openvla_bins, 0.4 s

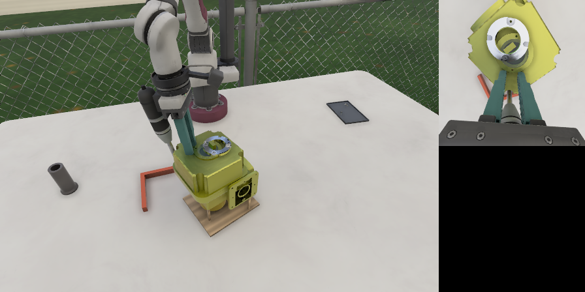R -65 -2 546, 14 76 63, -15 65 -75, 19. Camera 561, -4 -76 -65

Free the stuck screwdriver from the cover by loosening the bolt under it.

128 128 128 128 128 128 57
